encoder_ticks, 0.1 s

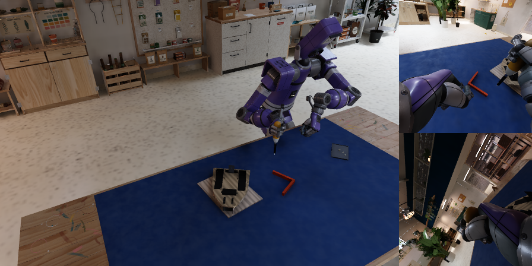R joints 11 35 18 131 147 52 -29, 481 -447 307, 100 -1 8, -2 -100 5, 0, tips 36 63 103, 20 36 71, 6 34 69, -9 32 64. L joints 98 -3 -75 91 54 -70 88, 422 -272 207, -37 -50 -79, -92 29 25, 0, tips 35 -65 102, 21 -42 64, 5 -40 64, -10 -38 58. Torso joints 408. Base. Camera 1389 -1326 1104, -77 34 -54, 44 90 -5
2177,2444,2252,3542,3721,2637,1723,0,36,63,103,20,36,71,6,34,69,-9,32,64,3161,2009,1196,3080,2663,1253,3046,0,35,-65,102,21,-42,64,5,-40,64,-10,-38,58,408,0,0,2048

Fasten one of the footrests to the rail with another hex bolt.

2176,2448,2254,3543,3727,2641,1720,0,34,66,101,21,44,57,6,43,58,-10,42,54,3161,2008,1195,3078,2662,1253,3046,0,35,-65,102,21,-42,65,5,-40,64,-10,-38,59,408,0,-10,2048
